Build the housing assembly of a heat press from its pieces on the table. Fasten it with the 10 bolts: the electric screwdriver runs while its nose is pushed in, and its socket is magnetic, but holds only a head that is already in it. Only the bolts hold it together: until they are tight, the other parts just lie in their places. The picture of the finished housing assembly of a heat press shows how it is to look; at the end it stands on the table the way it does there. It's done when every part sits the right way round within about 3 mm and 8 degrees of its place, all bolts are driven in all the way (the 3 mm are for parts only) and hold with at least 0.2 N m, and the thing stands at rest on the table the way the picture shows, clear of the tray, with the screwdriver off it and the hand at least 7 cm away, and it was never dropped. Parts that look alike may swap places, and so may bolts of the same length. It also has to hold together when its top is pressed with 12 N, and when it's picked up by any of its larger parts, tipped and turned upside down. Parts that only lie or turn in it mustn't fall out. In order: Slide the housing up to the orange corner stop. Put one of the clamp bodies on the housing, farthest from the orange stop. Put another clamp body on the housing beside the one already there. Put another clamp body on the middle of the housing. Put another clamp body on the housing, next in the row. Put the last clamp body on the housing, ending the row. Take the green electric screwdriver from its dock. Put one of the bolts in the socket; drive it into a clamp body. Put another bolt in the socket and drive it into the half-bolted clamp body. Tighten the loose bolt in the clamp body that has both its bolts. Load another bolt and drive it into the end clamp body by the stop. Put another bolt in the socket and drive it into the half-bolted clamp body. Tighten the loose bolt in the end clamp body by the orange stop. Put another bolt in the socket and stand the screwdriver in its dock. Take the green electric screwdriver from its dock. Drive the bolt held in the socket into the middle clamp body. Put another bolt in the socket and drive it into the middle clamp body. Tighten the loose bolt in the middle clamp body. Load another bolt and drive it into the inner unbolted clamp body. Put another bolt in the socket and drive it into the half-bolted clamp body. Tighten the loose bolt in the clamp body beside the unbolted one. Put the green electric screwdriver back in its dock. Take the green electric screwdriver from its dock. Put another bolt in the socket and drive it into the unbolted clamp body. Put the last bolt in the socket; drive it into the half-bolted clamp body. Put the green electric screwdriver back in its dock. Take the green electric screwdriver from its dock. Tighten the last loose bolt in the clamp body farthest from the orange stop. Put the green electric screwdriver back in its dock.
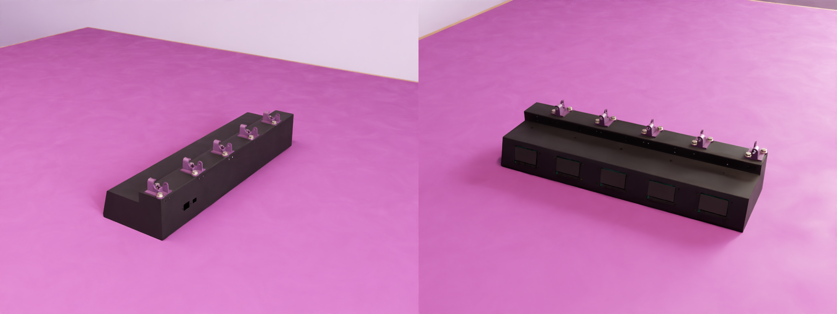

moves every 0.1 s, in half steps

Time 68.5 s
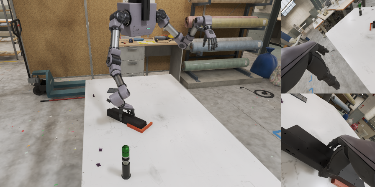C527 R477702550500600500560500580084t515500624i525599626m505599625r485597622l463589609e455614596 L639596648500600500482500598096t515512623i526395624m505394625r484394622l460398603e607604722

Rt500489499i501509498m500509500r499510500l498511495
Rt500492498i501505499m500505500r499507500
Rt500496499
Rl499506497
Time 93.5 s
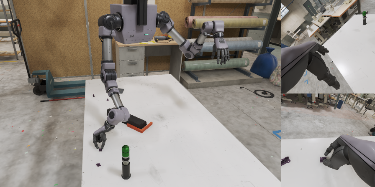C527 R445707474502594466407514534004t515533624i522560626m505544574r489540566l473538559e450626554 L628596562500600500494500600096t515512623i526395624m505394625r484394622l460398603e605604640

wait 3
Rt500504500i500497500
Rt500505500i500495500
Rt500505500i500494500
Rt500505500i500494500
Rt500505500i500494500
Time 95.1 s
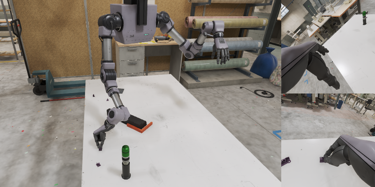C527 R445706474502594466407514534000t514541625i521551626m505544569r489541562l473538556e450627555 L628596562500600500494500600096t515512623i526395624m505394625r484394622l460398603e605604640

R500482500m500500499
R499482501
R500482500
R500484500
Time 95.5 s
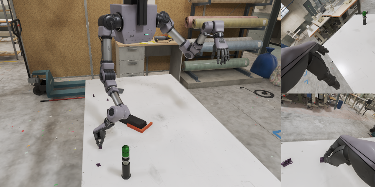C527 R445702474502594466407514534000t514541625i521551626m505544568r489541561l473538555e448627556 L628596562500600500494500600096t515512623i526395624m505394625r484394622l460398603e605604640

R500486500
R500492500
R500496497
hold
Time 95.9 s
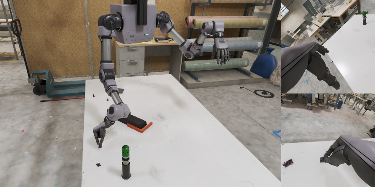C527 R445700474502594466407514534000t514541625i521551626m505544568r489541561l473538555e448627557 L628596562500600500494500600096t515512623i526395624m505394625r484394622l460398603e605604640

R500500500
hold
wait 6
Rt502505498
hold
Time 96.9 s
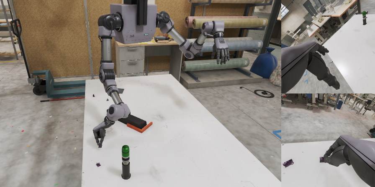C527 R445700474502594466407514534000t514541624i521551626m505544568r489541561l473538555e448627557 L628596562500600500494500600096t515512623i526395624m505394625r484394622l460398603e605604640

hold
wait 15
R500498500
R500488503500496500500
R499474507500490500500
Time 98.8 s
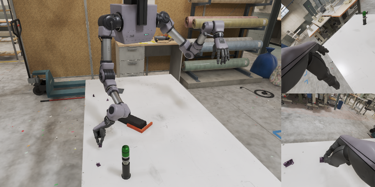C527 R445699474502594466407514533000t515540624i521551626m505544568r489541561l473538555e447627557 L628596562500600500494500600096t515512623i526395624m505394625r484394622l460398603e605604640

R499452516500482500500
R503436521500474500500
R503434527500470500500
R502440531500466500500
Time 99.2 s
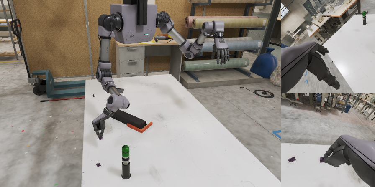C527 R445687479508594467402515516000t515540624i521551626m505544568r489541561l473538555e439629567 L628596562500600500494500600096t515512623i526395624m505394625r484394622l460398603e605604640

R502458534500464500500
R503478532500462500500
R505492534500462500500
R503498535500464500500
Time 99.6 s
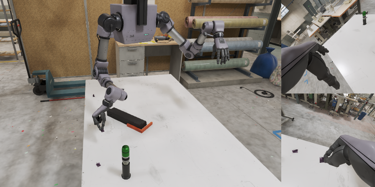C527 R446680486517594470402514489000t515540624i521551626m505544568r489541561l473538555e432629579 L628596562500600500494500600096t515512623i526395624m505394625r484394622l460398603e605604640

R502502534501464499500
R500502530501464499500
R499500528500464500500
R500500530500462500500
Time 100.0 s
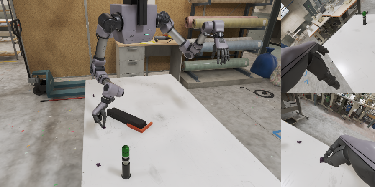C527 R447681493524594477408515463000t515540624i521551626m505544568r489541561l473538555e424627588 L628596562500600500494500600096t515512623i526395624m505394625r484394622l460398603e605604640

R502500531500462500500
R502500531500464500500
R500500530501464499500
R499500531501464499500
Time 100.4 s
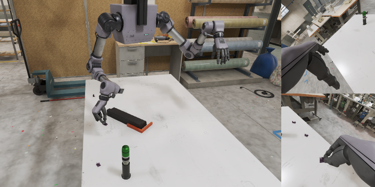C527 R447681500530594485422515439000t515540624i521551626m505544568r489541561l473538555e416623596 L628596562500600500494500600096t515512623i526395624m505394625r484394622l460398603e605604640

R499500531500464500500
R502500531500464500500
R502500531501464499500
R500500530501462499500
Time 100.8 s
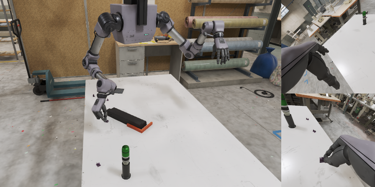C527 R447681507532594494441515420000t515540624i521551626m505544568r489541561l473538555e408618601 L628596562500600500494500600096t515512623i526395624m505394625r484394622l460398603e605604640

R502502531501462499500
R503502532501464499500
R504500531499464499500
R503500530500464500500
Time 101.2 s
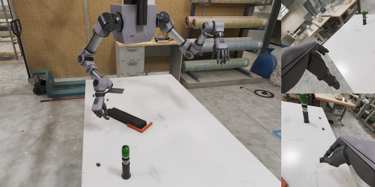C527 R448681514533594503466515407000t515540624i521551626m505544568r489541561l473538555e400612605 L628596562500600500494500600096t515512623i526395624m505394625r484394622l460398603e605604640

R500500533501462499500
R503498532501464499500
R505498534501464499500
R506500535501462499500
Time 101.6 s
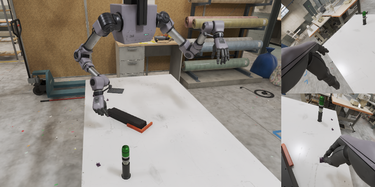C527 R449681522531594513493516402000t515540624i521551626m505544568r489541561l473538555e393606606 L628596562500600500494500600096t515512623i526395624m505394625r484394622l460398603e605604640

R503498532500464500500
R502498531500464500500
R502498531501464499500
R504496531501462499500
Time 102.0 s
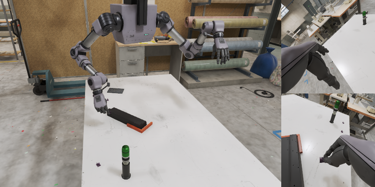C527 R449681529526594521520516403000t515540624i521551626m505544568r489541561l473538555e387601605 L628596562500600500494500600096t515512623i526395624m505394625r484394622l460398603e605604640

R504494531503462500500
R506494529501464499500
R504492528500466500500
R504492525500470500500
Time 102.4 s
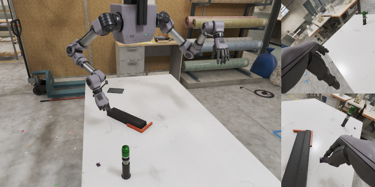C527 R450679536520594527545516412000t515540624i521551626m505544568r489541561l473538555e382596602 L628596562500600500494500600096t515512623i526395624m505394625r484394622l460398603e605604640

R504494520503476500500
R502496513503484500500
R500496506
R500498503500498500500
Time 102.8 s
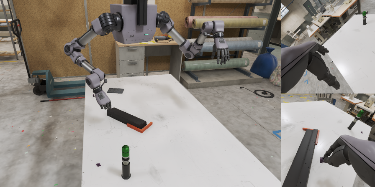C527 R450678539516594531556517419000t515540624i521551626m505544568r489541561l473538555e380594599 L628596562500600500494500600096t515512623i526395624m505394625r484394622l460398603e605604640

hold
hold
hold
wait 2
B497501497
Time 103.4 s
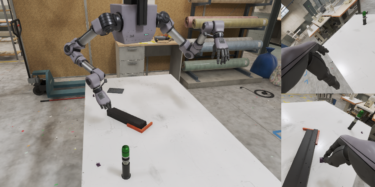C527 R450678539516594531556517419000t515540624i521551626m505544568r489541561l473538555e380594599 L628596562500600500494500600096t515512623i526395624m505394625r484394622l460398603e605604640

B486506486
B473511473
B465515465
B468513468
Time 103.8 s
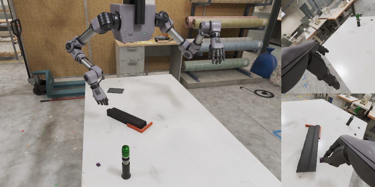C527 R442678556518594530549517415000t515540624i521551626m505544568r489541561l473538555e377594617 L620597563500600501502499600096t515512623i526395624m505394625r484394622l460398603e604604642

B481508481
hold
hold
hold
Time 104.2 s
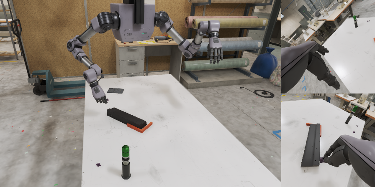C527 R440678559519594529547517413000t515540624i521551626m505544568r489541561l473538555e376594626 L619596563500600500504500600096t515512623i526395624m505394625r484394622l460398603e604604643

hold
hold
hold
hold
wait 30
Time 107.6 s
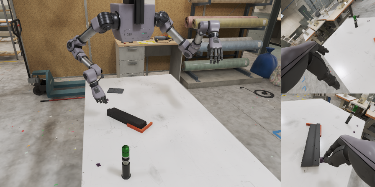C527 R440678559519594529547517414000t515540624i521551626m505544568r489541561l473538555e376594626 L619596563500600500504500600096t515512623i526395624m505394625r484394622l460398603e604604643

R501508501
R503518503
R509532505500500497500
R512542508
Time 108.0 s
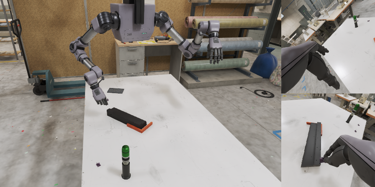C527 R441683560520594529547516414000t515540624i521551626m505544568r489541561l473538555e380597628 L619596563500600500504500600096t515512623i526395624m505394625r484394622l460398603e604604643

R513544509500502497500
R512544511500502497500
R508538510
R506530505499500499500
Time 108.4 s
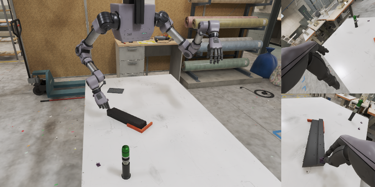C527 R444692562522593528547516413000t515540624i521551626m505544568r489541561l473538555e389604633 L619596563500600500504500600096t515512623i526395624m505394625r484394622l460398603e604604643

R504518501
R501510499
hold
hold
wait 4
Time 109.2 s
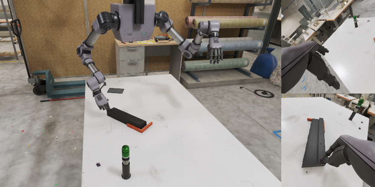C527 R444694562522593528547515413000t515540624i521551626m505544568r489541561l473538555e391606633 L619596563500600500504500600096t515512623i526395624m505394625r484394622l460398603e604604643

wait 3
R499502501
R499502499
R499502499
R500502497
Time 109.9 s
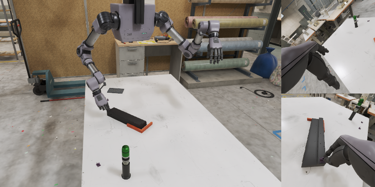C527 R444694562522593528547515413000t515540624i521551626m505544568r489541561l473538555e391606633 L619596563500600500504500600096t515512623i526395624m505394625r484394622l460398603e604604643

R500502500
R500502500
R500500500
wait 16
Rt502505499
Rt501502499i500498499
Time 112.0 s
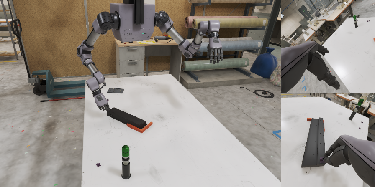C527 R444694561522593528547515413000t515540624i521551626m505544568r489541561l473538555e391606633 L619596563500600500504500600096t515512623i526395624m505394625r484394622l460398603e604604643

Rt500500499i500501500
Rt500499500
Ri500501500
Rt500499500i500501500
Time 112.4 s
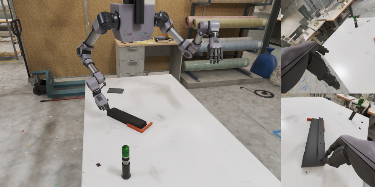C527 R444694561522593528547515413000t514539624i521553626m505544568r489541561l473538555e391606633 L619596563500600500504500600096t515512623i526395624m505394625r484394622l460398603e604604643

Rt500498500i500502500
Rt500494500i500506500m500500501r500500501l500500501
Rt501493500i501507500m500500503r500499503l500499502
Rt501496500m500500504r500499504l500499503
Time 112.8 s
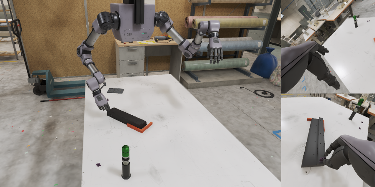C527 R444694561522593528547515413003t515533624i521559626m505544570r489540563l473538557e391606633 L619596563500600500504500600096t515512623i526395624m505394625r484394622l460398603e604604643

Rt500499500i500502500m500500504l500499503
Rt500501500m500500503r500500502l500500502
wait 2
R500498497
R498492496
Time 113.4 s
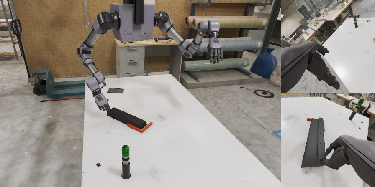C527 R444694561522593528547515413003t515533624i522560626m505544574r489540566l473538559e391606633 L619596563500600500504500600096t515512623i526395624m505394625r484394622l460398603e604604643

R498484496
R493482493
R487482491
R482480490
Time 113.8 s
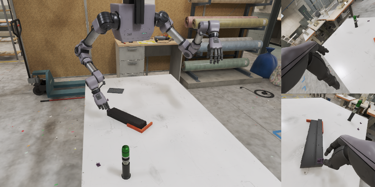C527 R442691560522594528547515413003t515533624i522560626m505544574r489540566l473538559e387604631 L619596563500600500504500600096t515512623i526395624m505394625r484394622l460398603e604604643

R481480491
R487488494
hold
hold
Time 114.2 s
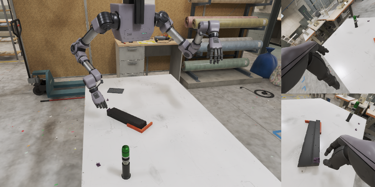C527 R439688558522594528547515413003t515533624i522560626m505544574r489540566l473538559e382600628 L619596563500600500504500600096t515512623i526395624m505394625r484394622l460398603e604604643

hold
hold
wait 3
R500498500
hold
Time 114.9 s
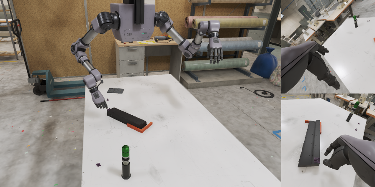C527 R440688558522593528547515413003t515533624i522560626m505544574r489540566l473538559e382600628 L619596563500600500504500600096t515512623i526395624m505394625r484394622l460398603e604604643

R500500500
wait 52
R500498500500498500500
R501492501500496500500
R503486503497492500500
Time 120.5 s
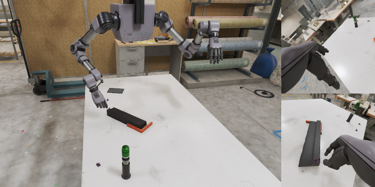C527 R440687559521594528549515414003t515533624i522560626m505544574r489540566l473538559e381599627 L619596563500600500504500600096t515512623i526395624m505394625r484394622l460398603e604604643

R504478504494486500500
R507472507490478502500
R505476510489474503500
R505482512489470503500
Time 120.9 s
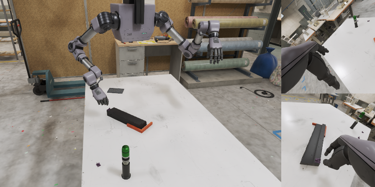C527 R441682560515596524563510423003t515533624i522560626m505544574r489540566l473538559e378596627 L619596563500600500504500600096t515512623i526395624m505394625r484394622l460398603e604604643

R505488512489468501500
R505494510489470501500
R506498511487470502500
R509500511489468503500
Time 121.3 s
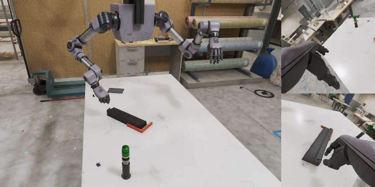C527 R442681563508598518579505439003t515533624i522560626m505544574r489540566l473538559e376594626 L619596563500600500504500600096t515512623i526395624m505394625r484394622l460398603e604604643

R509498511490468502500
R508496510489468501500
R506496511487470502500
R508496512487470502500
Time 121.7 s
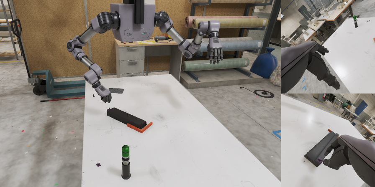C527 R443680565503599510591501458003t515533624i522560626m505544574r489540566l473538559e376594625 L619596563500600500504500600096t515512623i526395624m505394625r484394622l460398603e604604643

R506496511489468503500
R505494510490470502500
R503492508490472502500
R503494508490476502500
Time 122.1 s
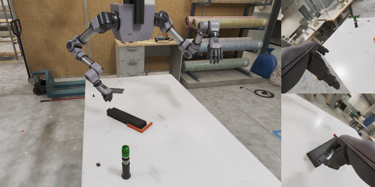C527 R444679566500600502598501480003t515533624i522560626m505544574r489540566l473538559e376594625 L619596563500600500504500600096t515512623i526395624m505394625r484394622l460398603e604604643

R502496507494484500500
R503498506497490500500
R501498501
hold
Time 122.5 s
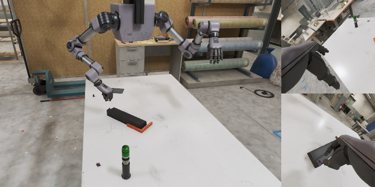C527 R445678567500600500599500486003t515533624i522560626m505544574r489540566l473538559e376594625 L619596563500600500504500600096t515512623i526395624m505394625r484394622l460398603e604604643

hold
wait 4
B499501499
B491504492
B479511479
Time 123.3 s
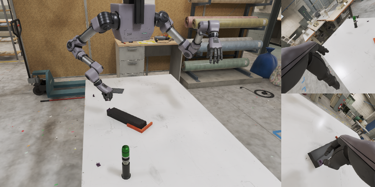C527 R443678569500600500599500484003t515533624i522560626m505544574r489540566l473538559e376594627 L618596563500600500506500600096t515512623i526395624m505394625r484394622l460398603e604604644

B466518466
B457524456
B451527451
B450528450
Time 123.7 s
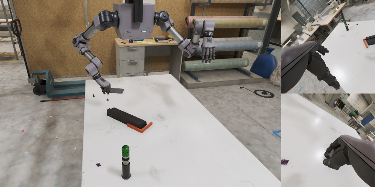C527 R436678599500600500596500471003t515533624i522560626m505544574r489540566l473538559e376594661 L608596569500600500519499598096t515512623i526395624m505394625r484394622l460398603e605604649

B455525455
B464520464
B475513475
B490505489
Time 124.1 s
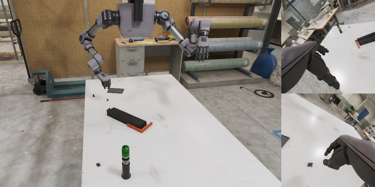C527 R433679621500600500592500462003t515533624i522560626m505544574r489540566l473538559e381594692 L601597574501600500529499596096t515512623i526395624m505394625r484394622l460398603e606604654

hold
hold
hold
hold
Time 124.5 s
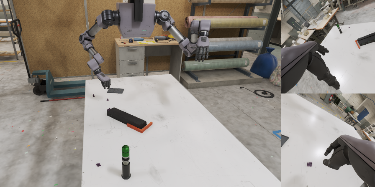C527 R433678619500600500592500462003t515533624i522560626m505544574r489540566l473538559e381594692 L601596573500600500529500596096t515512623i526395624m505394625r484394622l460398603e606604654

hold
hold
hold
hold
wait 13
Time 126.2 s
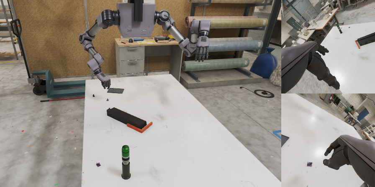C527 R433678619500600500592500462003t515533624i522560626m505544574r489540566l473538559e381594692 L601596573500600500529500596096t515512623i526395624m505394625r484394622l460398603e606604654

R500510500
R500522500
R501540501
R500556500
